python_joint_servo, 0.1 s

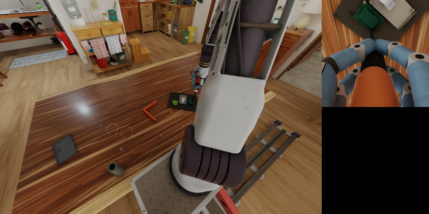R joints 49 30 113 1 37 -46, 617 -380 911, 1 0 -100, 100 -7 1, 0, tips 20 -7 145, 18 5 145, -18 4 145, -18 -9 146. Torso joints 409. Base. Head -34 50. Camera 276 147 1376, 53 -36 -77, -56 -83 0
arm.servo_j([0.855, 0.523, 1.966, 0.023, 0.645, -0.802])
arm.gripper.move(0.000)
arm.move_thumb(0.020, -0.007, 0.145)
arm.move_index(0.018, 0.005, 0.145)
arm.move_middle(-0.018, 0.004, 0.145)
arm.move_ring(-0.018, -0.009, 0.146)
torso.move(0.409)
base.move(0.000, 0.000, 0.000)
head.move(-0.595, 0.873)

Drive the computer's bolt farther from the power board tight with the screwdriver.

arm.servo_j([0.856, 0.521, 1.966, 0.024, 0.647, -0.804])
arm.move_thumb(0.019, 0.002, 0.141)
arm.move_index(0.018, -0.010, 0.138)
arm.move_middle(-0.018, -0.009, 0.138)
arm.move_ring(-0.018, 0.007, 0.138)
